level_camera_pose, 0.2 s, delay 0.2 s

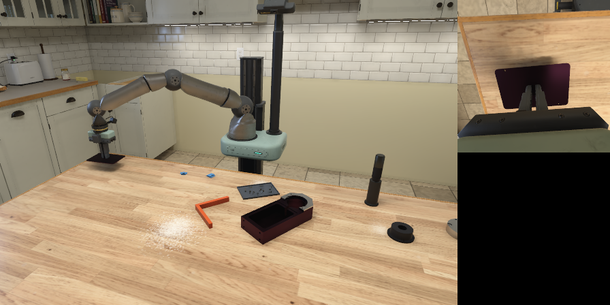R -584 546 1302, 0 100 1, 96 0 -29, 7. Base. Camera 608, -1 38 92, 100 2 0
R354636576500600501596500471007 B500500500

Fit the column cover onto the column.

R354636576500600501596501471000 B500582500
